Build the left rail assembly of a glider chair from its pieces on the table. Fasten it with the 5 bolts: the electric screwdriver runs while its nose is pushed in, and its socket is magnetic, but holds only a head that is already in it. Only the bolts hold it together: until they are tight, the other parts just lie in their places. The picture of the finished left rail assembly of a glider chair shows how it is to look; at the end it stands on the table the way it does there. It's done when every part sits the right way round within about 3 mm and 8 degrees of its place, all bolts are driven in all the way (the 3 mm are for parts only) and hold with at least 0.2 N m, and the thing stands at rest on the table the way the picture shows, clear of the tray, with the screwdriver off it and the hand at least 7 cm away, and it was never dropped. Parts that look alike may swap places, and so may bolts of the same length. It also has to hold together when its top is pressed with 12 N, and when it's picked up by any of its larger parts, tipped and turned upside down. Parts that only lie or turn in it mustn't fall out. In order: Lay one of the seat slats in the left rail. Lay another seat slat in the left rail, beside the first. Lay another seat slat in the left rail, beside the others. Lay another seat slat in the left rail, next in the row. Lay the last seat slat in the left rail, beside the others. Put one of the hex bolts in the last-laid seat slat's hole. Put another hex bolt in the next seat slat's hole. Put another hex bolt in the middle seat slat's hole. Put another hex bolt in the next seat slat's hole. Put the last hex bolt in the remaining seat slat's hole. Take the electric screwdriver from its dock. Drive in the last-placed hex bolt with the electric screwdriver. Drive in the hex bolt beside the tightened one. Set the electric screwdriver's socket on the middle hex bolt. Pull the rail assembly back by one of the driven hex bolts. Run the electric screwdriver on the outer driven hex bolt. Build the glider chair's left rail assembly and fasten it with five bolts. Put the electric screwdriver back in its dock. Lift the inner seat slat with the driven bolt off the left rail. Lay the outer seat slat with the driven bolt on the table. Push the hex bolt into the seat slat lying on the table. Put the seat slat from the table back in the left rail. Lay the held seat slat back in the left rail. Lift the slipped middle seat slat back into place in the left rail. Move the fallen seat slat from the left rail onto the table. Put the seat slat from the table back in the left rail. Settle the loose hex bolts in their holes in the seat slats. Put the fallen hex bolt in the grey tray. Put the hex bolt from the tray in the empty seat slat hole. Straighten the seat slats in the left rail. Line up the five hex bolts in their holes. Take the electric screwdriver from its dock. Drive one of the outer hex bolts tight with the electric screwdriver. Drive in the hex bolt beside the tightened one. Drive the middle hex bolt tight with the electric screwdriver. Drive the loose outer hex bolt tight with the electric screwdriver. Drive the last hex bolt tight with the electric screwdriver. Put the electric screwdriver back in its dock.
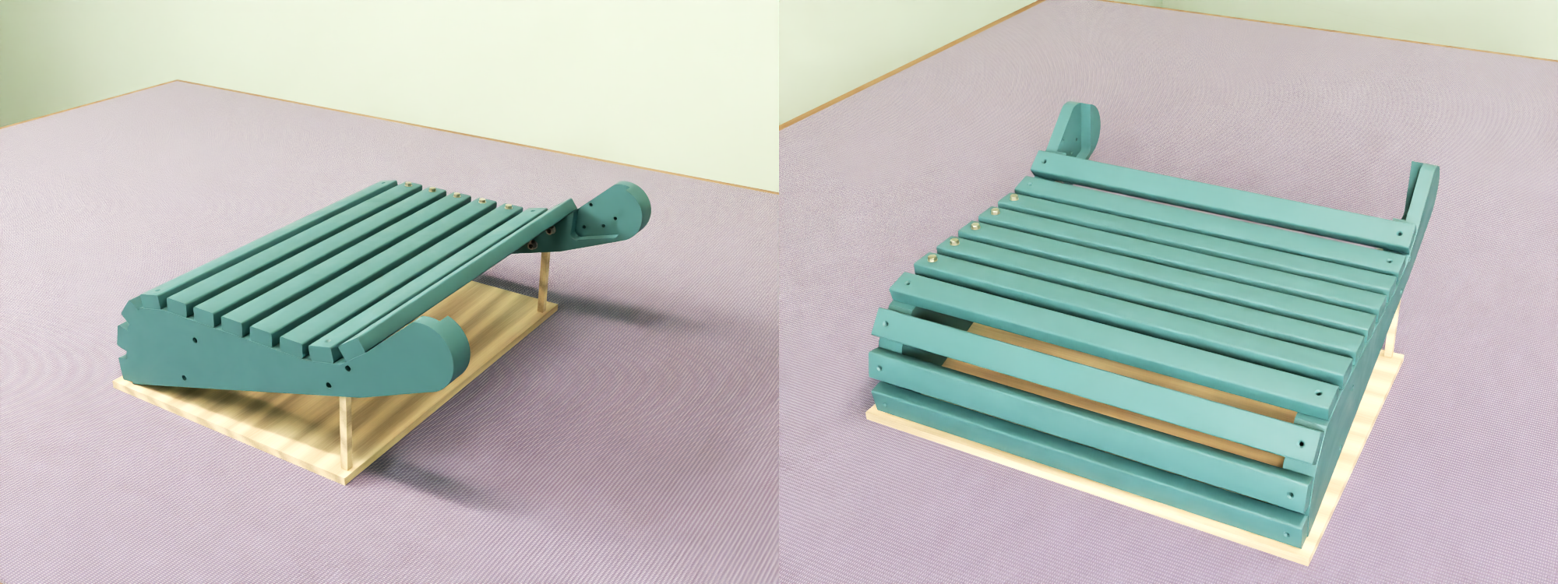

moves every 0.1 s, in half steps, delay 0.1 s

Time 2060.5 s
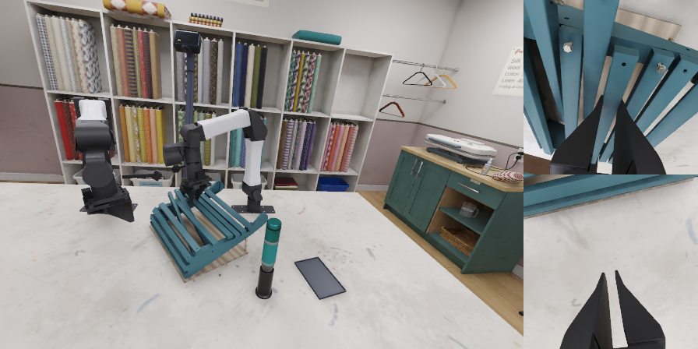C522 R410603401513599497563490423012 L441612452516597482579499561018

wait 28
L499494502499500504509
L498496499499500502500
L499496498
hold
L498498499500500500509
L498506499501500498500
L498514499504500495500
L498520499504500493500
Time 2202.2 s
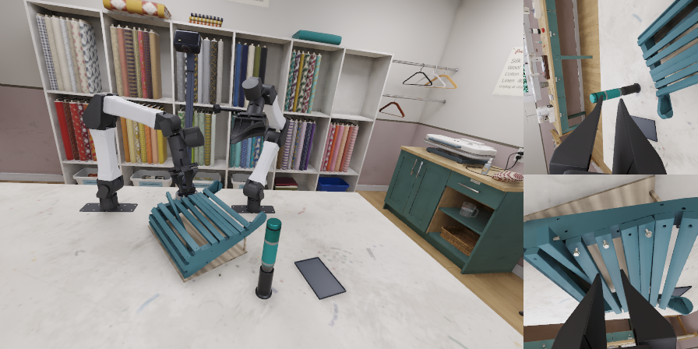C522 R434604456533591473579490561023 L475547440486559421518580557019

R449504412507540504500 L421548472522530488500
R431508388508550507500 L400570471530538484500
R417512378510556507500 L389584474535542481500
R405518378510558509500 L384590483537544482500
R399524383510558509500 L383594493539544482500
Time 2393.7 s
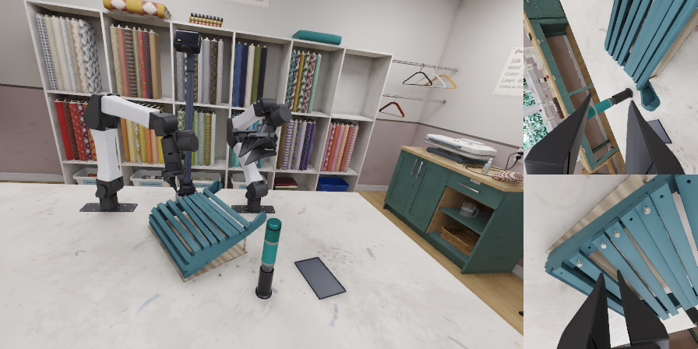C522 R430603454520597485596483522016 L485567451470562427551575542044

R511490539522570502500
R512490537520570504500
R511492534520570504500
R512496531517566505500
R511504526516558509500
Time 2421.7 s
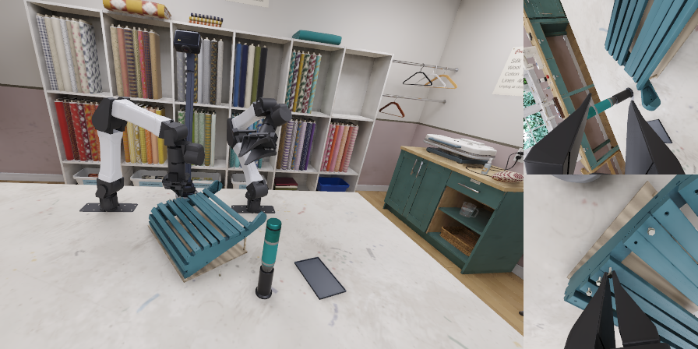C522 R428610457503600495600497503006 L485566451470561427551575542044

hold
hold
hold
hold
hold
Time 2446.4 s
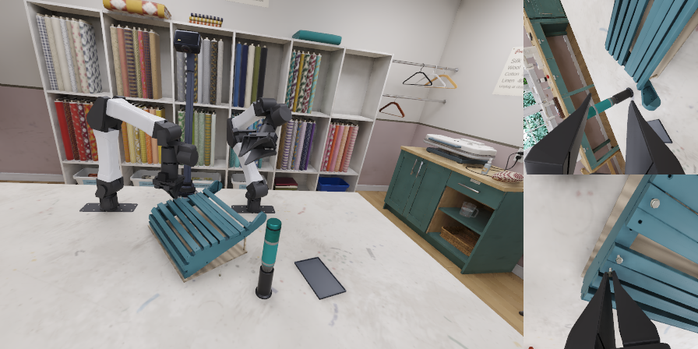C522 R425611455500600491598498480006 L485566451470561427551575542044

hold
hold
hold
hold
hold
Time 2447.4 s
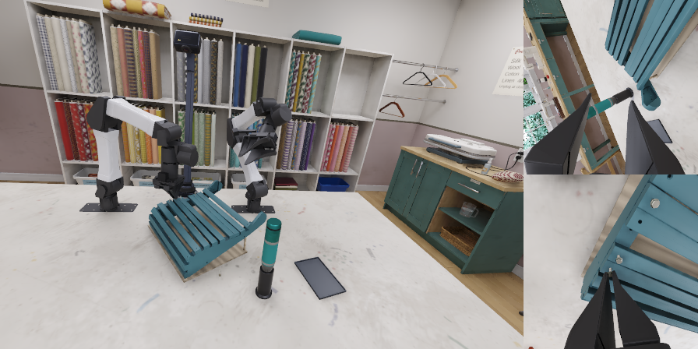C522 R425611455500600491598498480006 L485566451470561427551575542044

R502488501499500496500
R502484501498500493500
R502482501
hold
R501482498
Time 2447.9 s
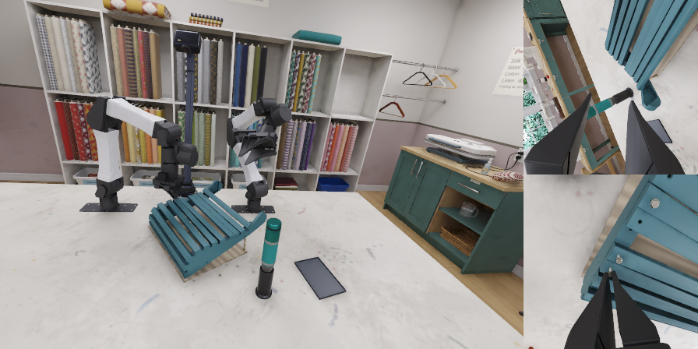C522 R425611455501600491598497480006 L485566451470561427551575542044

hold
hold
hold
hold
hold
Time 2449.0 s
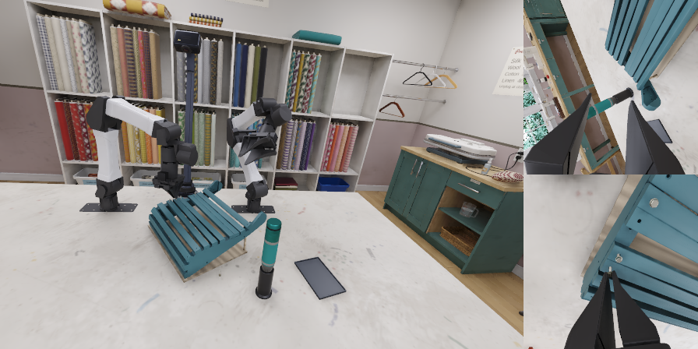C522 R425610455501600491598497480006 L485566451470561427551575542044

hold
hold
hold
hold
hold
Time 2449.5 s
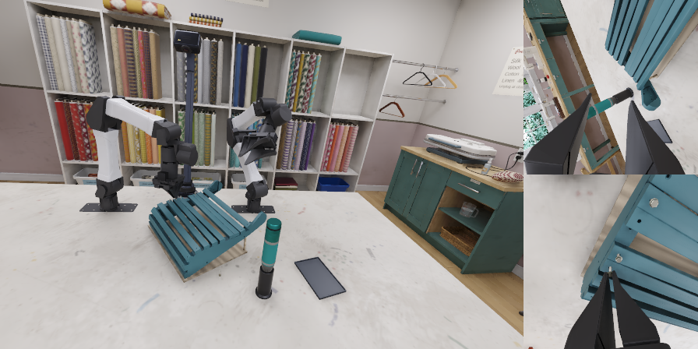C522 R425610455501600491598497480006 L485566451470561427551575542044

hold
hold
hold
hold
hold
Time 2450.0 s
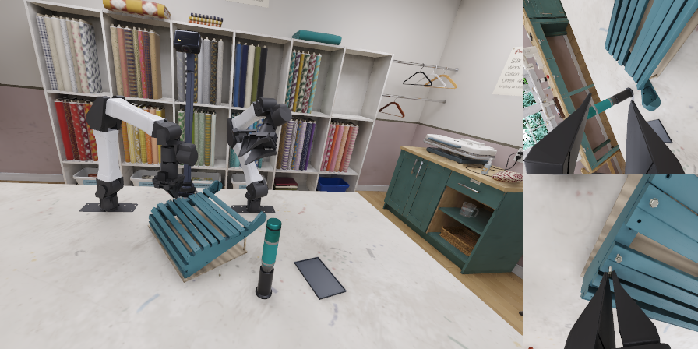C522 R425610455501600491598497480006 L485566451470561427551575542044

hold
hold
hold
hold
hold
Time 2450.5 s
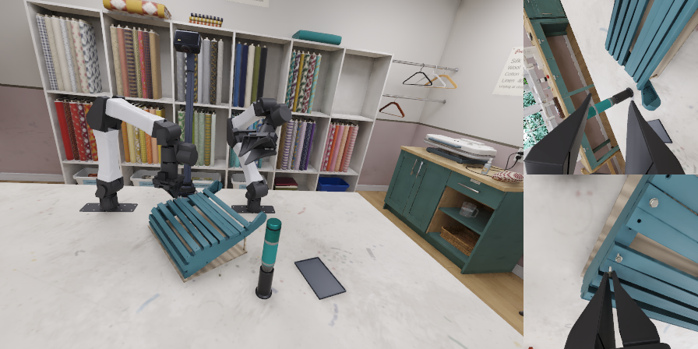C522 R425610455501600491598497480006 L485566451470561427551575542044

hold
hold
hold
hold
hold
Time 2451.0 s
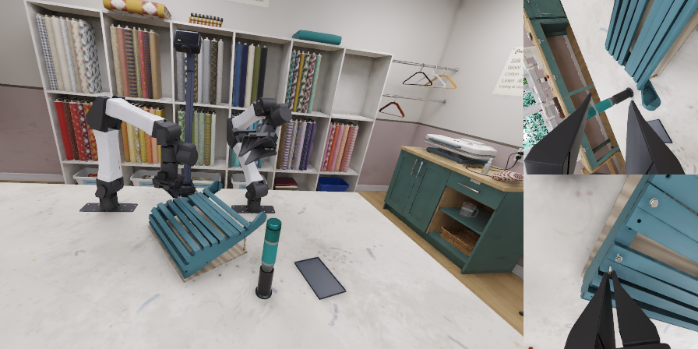C522 R425610455501600491598497480006 L485566451470561427551575542044

hold
hold
hold
hold
hold
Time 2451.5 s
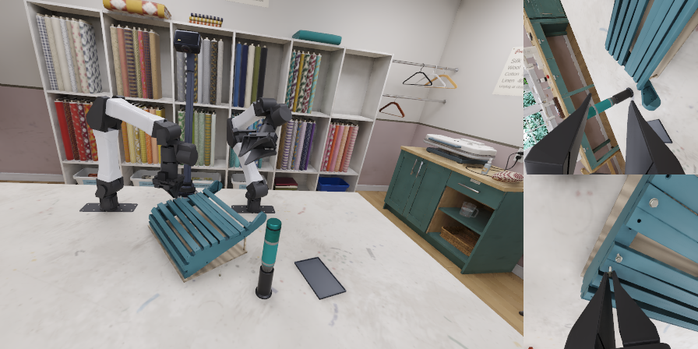C522 R425610455501600491598497480006 L485566451470561427551575542044

hold
hold
hold
hold
hold
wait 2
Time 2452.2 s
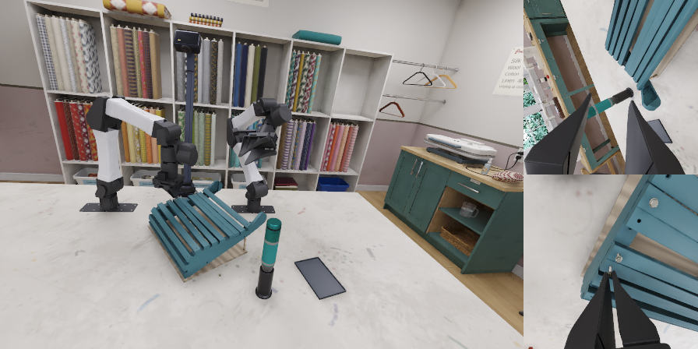C522 R425610455501600491598497480006 L485566451470561427551575542044

hold
hold
hold
hold
hold
hold
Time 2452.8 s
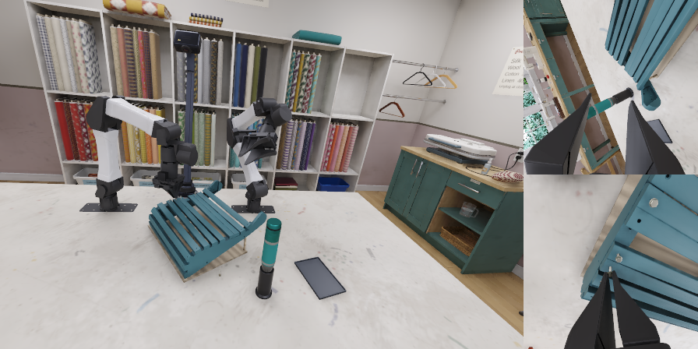C522 R425610455501600491598497480006 L485566451470561427551575542044

hold
hold
hold
R500486500498500493500
R500484500
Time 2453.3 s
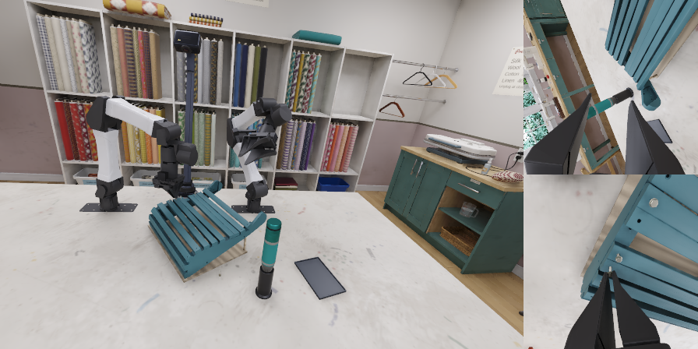C522 R425610455501600491598497480006 L485566451470561427551575542044

hold
R500486500
hold
hold
hold
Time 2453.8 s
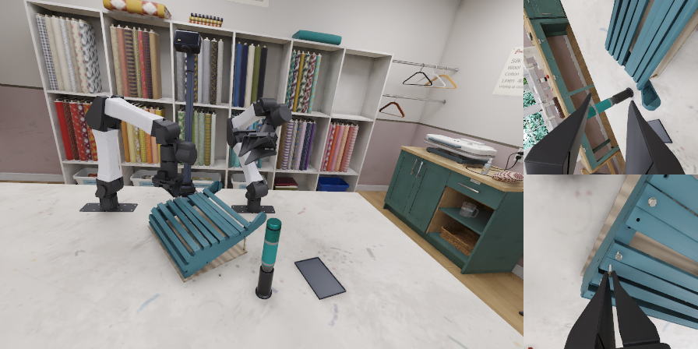C522 R425610455503599490598496480006 L485566451470561427551575542044

hold
hold
hold
hold
hold
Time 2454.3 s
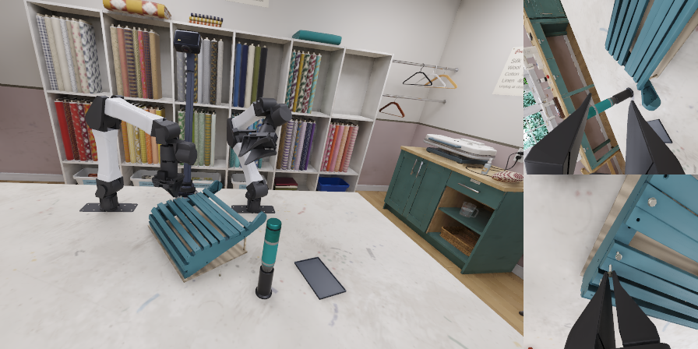C522 R425610455503599490598496480006 L485566451470561427551575542044

hold
hold
hold
hold
hold
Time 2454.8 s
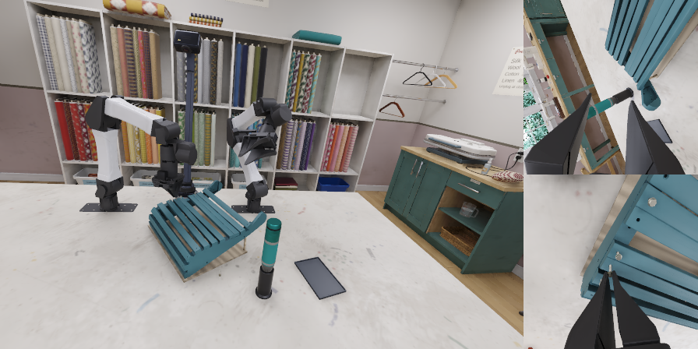C522 R425610455503599490598496480006 L485566451470561427551575542044

hold
hold
hold
hold
hold
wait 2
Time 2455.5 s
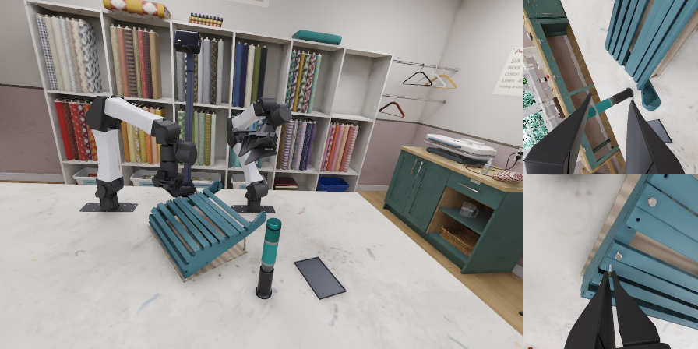C522 R425610455503599490598496480006 L485566451470561427551575542044

hold
hold
hold
hold
hold
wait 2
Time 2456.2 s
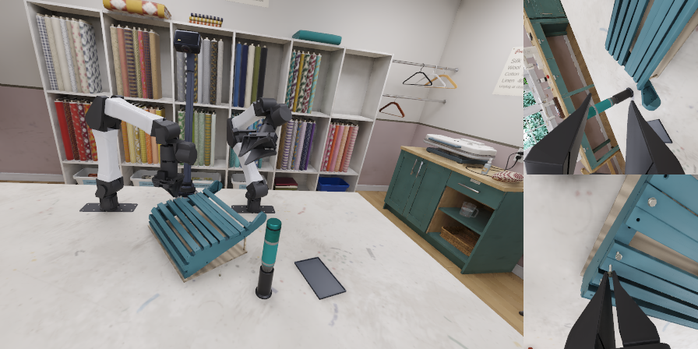C522 R425610455503599490598495480006 L485566451470561427551575542044

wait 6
R499492498499498498500
R498496493496494499500
R495498490493490502500
R493498488493486502500
R493500488491484503500
R492498485491484503500
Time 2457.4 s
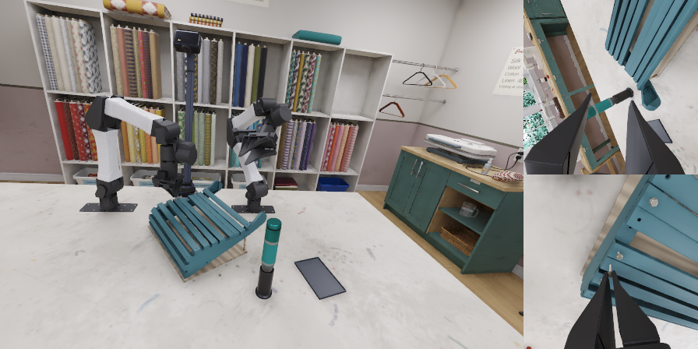C522 R424610454502599490598496482006 L485566451470561427551575542044

R492498485491484503500
R493498488
hold
hold
hold
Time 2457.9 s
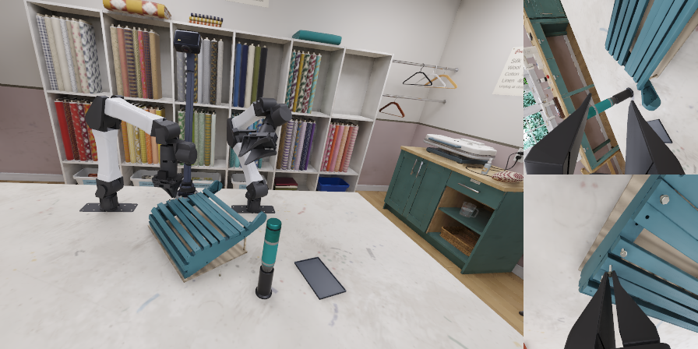C522 R423610453502599488599497488006 L485566451470561427551575542044

hold
hold
hold
hold
hold
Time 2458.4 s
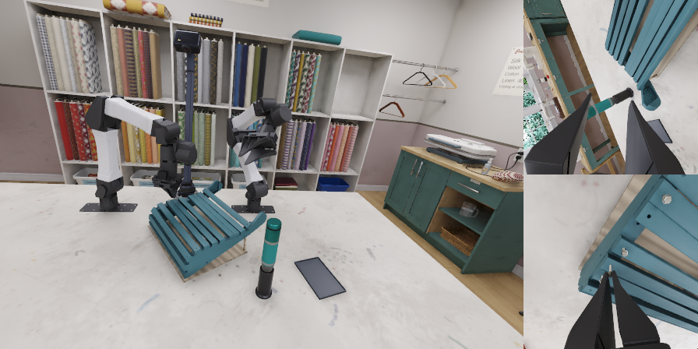C522 R423610453502599487599497489006 L485566451470561427551575542044

hold
hold
hold
hold
hold
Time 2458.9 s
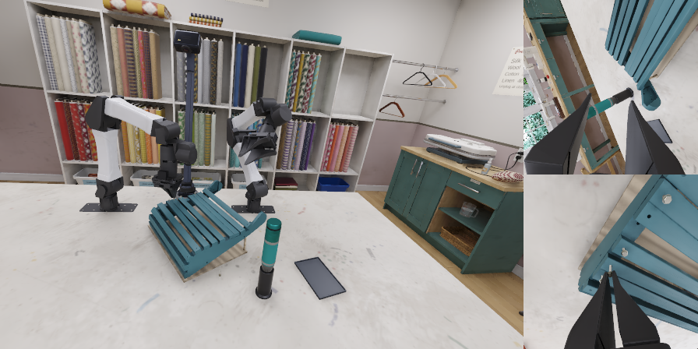C522 R423610453502599487599497489006 L485566451470561427551575542044

hold
hold
hold
hold
hold
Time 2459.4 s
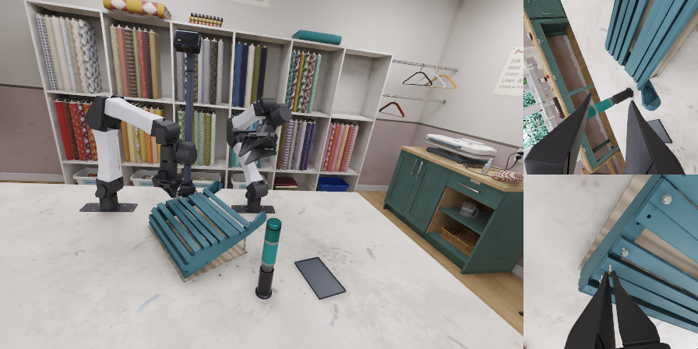C522 R423610453502599487599497489006 L485566451470561427551575542044

hold
hold
hold
hold
hold
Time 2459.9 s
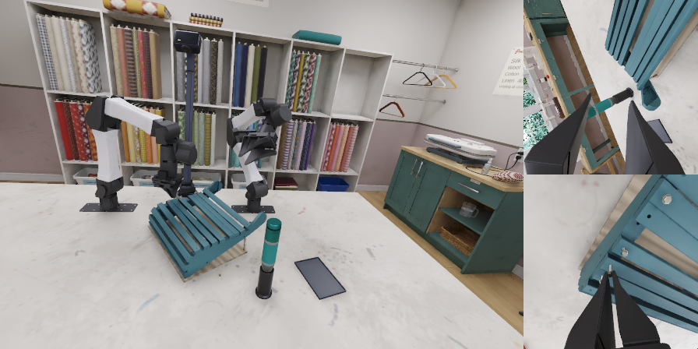C522 R423610453502599487599497489006 L485566451470561427551575542044

hold
hold
hold
hold
hold
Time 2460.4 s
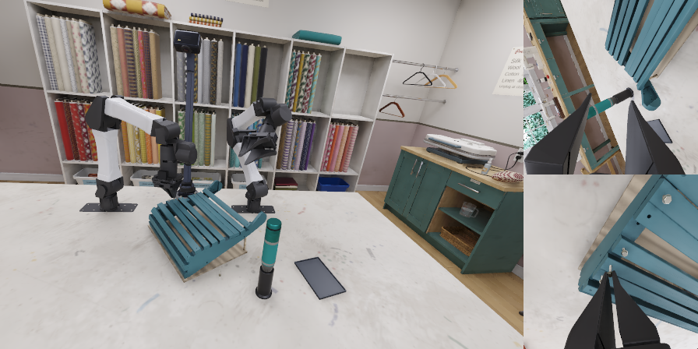C522 R423610453502599487599497489006 L485566451470561427551575542044

hold
hold
hold
hold
hold
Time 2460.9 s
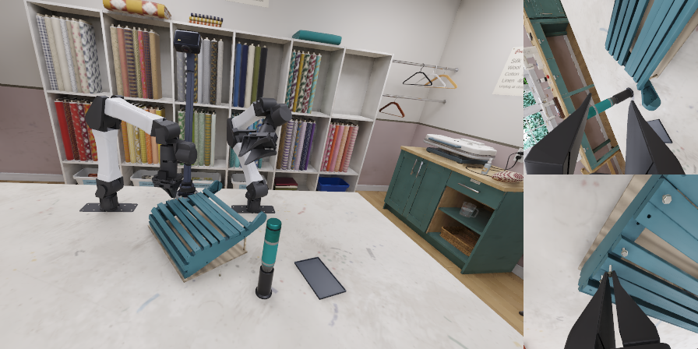C522 R423610453502599487599497489006 L485566451470561427551575542044

hold
hold
hold
hold
hold
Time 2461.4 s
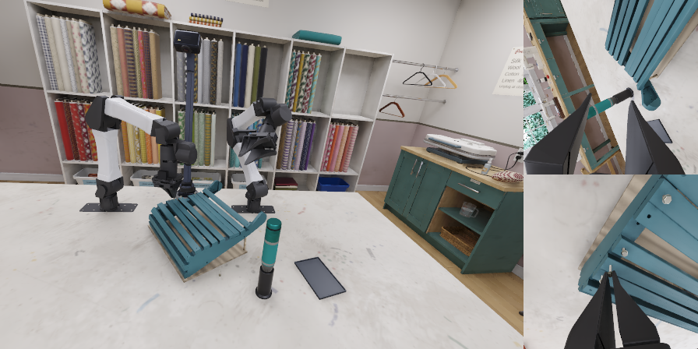C522 R423610453502599487599497489006 L485566451470561427551575542044

hold
hold
hold
hold
hold
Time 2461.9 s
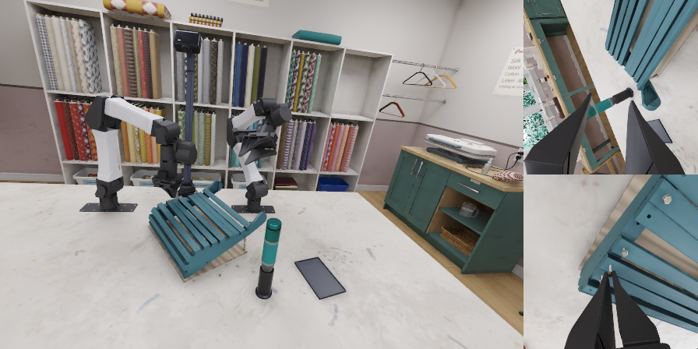C522 R423610453502599487599497489006 L485566451470561427551575542044

hold
hold
hold
hold
hold
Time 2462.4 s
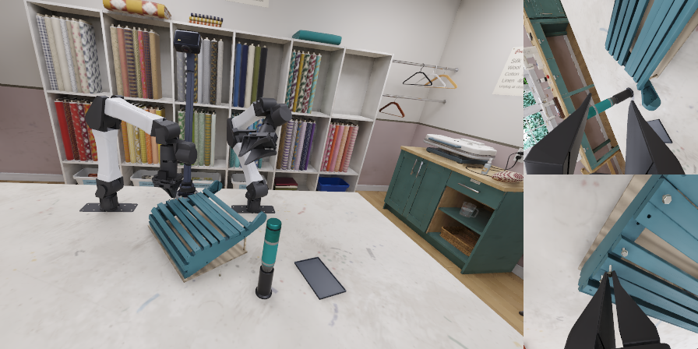C522 R423610453502599487599497489006 L485566451470561427551575542044

hold
hold
hold
hold
R500498494496496501500
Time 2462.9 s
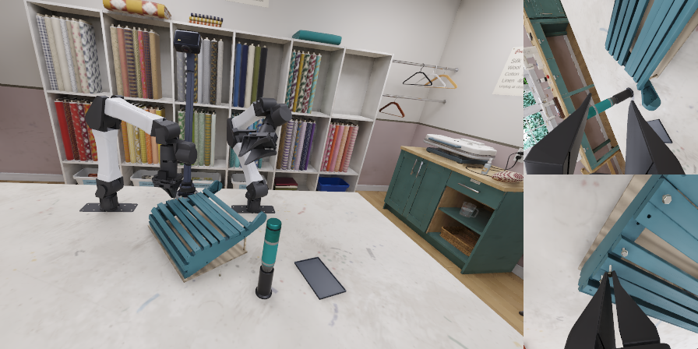C522 R423610453502599487599497489006 L485566451470561427551575542044

R499498496494494500500
R499498496493492502500
R497500495491490502500
R496500493489488503500
R495500490489488503500
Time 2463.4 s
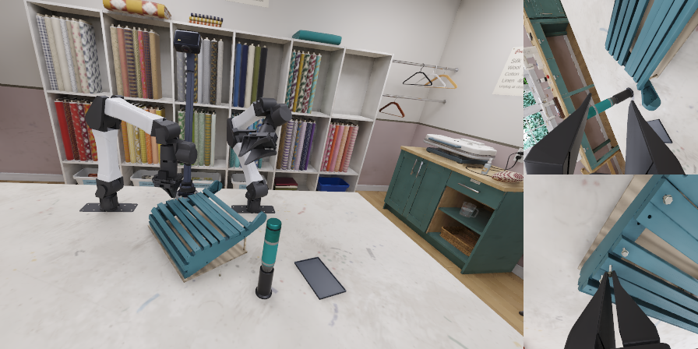C522 R423610454502599487600497491006 L485566451470561427551575542044

R495500490489488503500
hold
hold
hold
hold
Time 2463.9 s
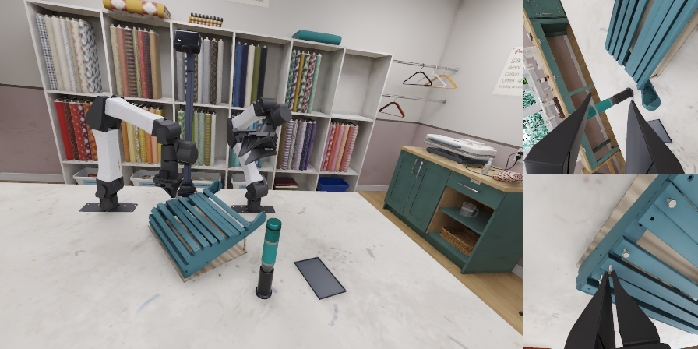C522 R423610454502599485600497495006 L485566451470561427551575542044

hold
hold
hold
hold
hold
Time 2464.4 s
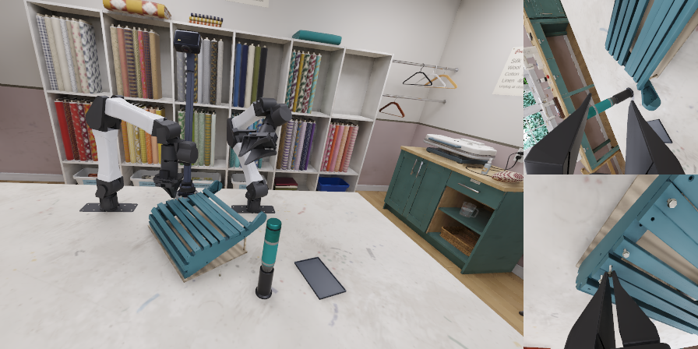C522 R423610454502599485600497495006 L485566451470561427551575542044

hold
hold
hold
hold
hold
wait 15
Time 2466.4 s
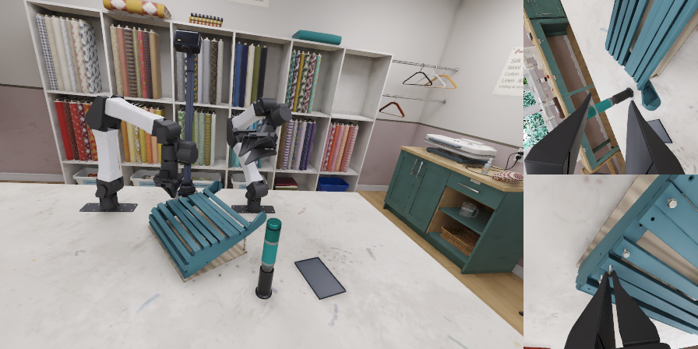C522 R423610454502599485600497495006 L485566451470561427551575542044

hold
hold
hold
hold
hold
hold
hold
hold
R496498493495498503500
R501498496498500499500
R502498499501500498500
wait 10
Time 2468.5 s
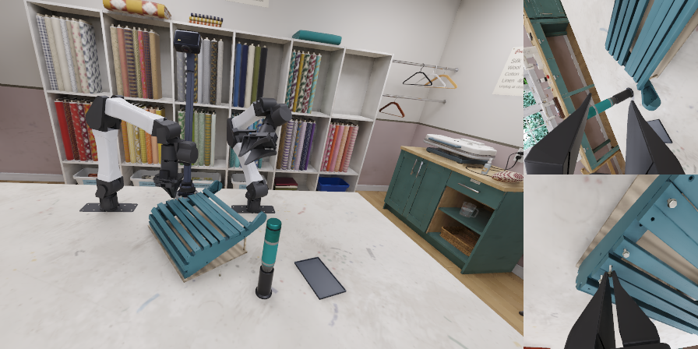C522 R423610453502599485600497495006 L485566451470561427551575542044

hold
hold
hold
hold
hold
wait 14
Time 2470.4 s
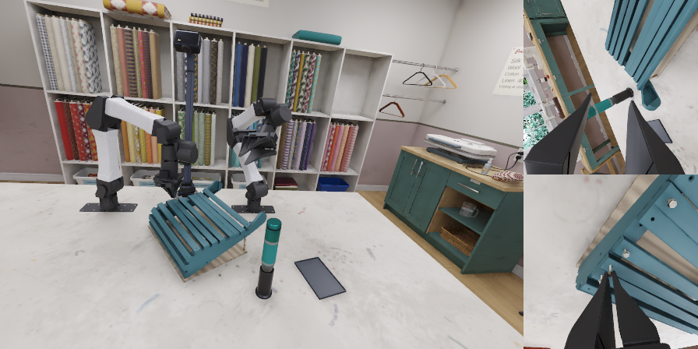C522 R423610453502599485600497495006 L485566451470561427551575542044

hold
hold
hold
hold
hold
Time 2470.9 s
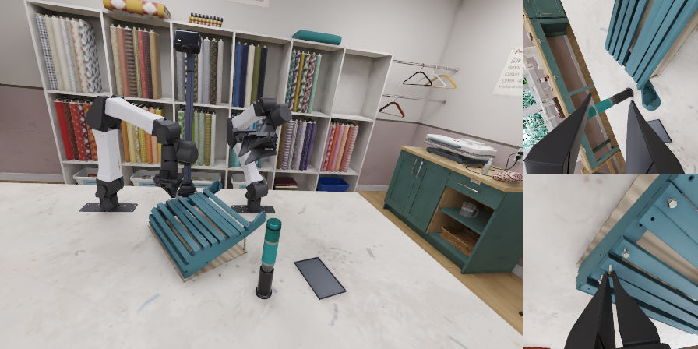C522 R423610453502599485600497495006 L485566451469561427551575542044

R502500499500500500500
R502506499501500502500
R502512499501500504500
R502514499502500507500
R502518499
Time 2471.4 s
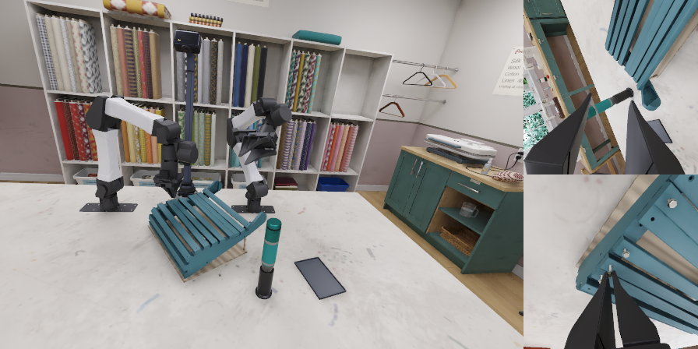C522 R423610453502599485600497495006 L485566451469561427551575542044

hold
R502512499501500504514
R502508499501500502506
hold
hold
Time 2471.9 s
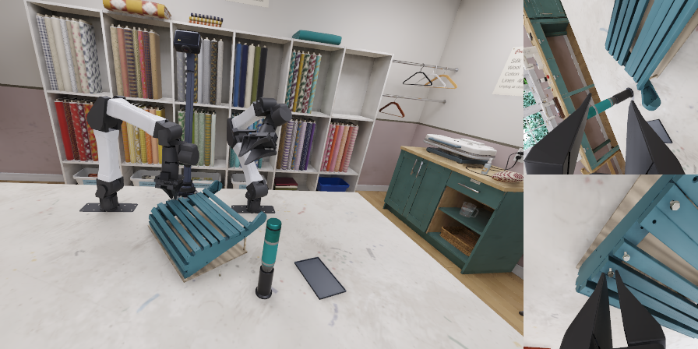C522 R423611453500599486600499495012 L485566451470561427551575542044

hold
hold
R502500499500500500500
R502484499498500493500
R500466500496500486500
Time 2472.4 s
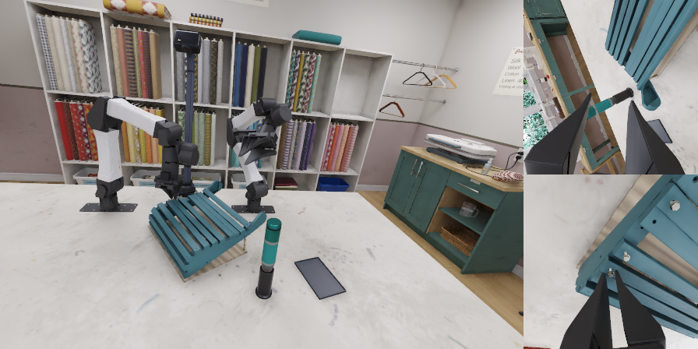C522 R423611453500599486600499495012 L485566451469561427551575542044

R500454500495500482500
R498442499495500476500
R496436501493500473500
R496444501494500477500
R496460501
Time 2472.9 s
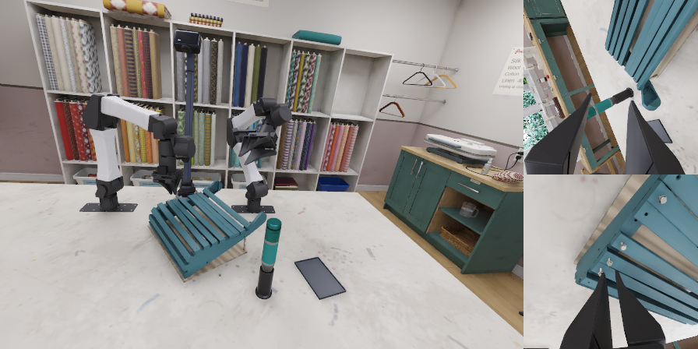C522 R423605453509598483599490495012 L485566451469561427551575542044

R498476501497500489500
R498486499
hold
hold
hold
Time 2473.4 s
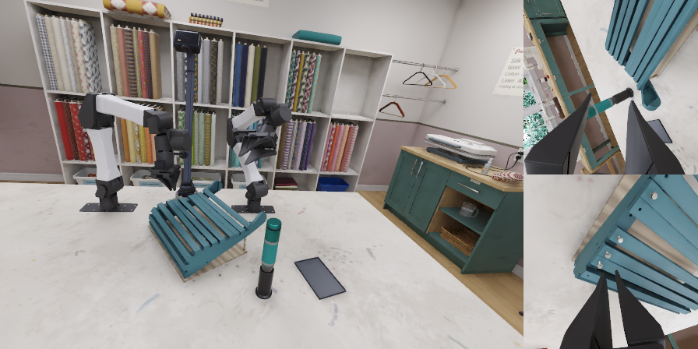C522 R423602453513598482599486495012 L485566451469561427551575542044

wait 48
R500494500499500498504
R503496503504498499500
R507498504513498500500
R514498510525494501500
R520498518535492500500
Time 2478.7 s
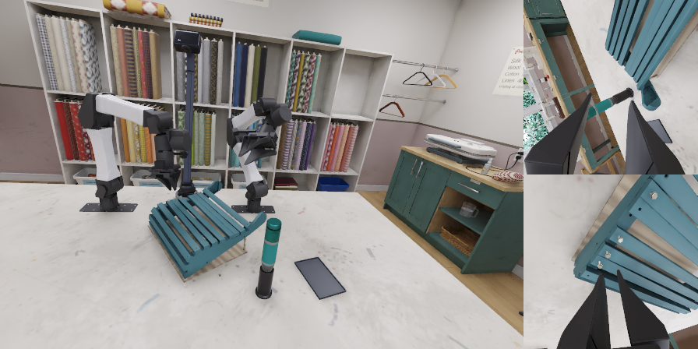C522 R423602453513598483599486495016 L485566451469561427551575542044

R529498523544488498500
R533496530551486496500
R528498531549486498500
R525504528546488499500
R520512523537490502500
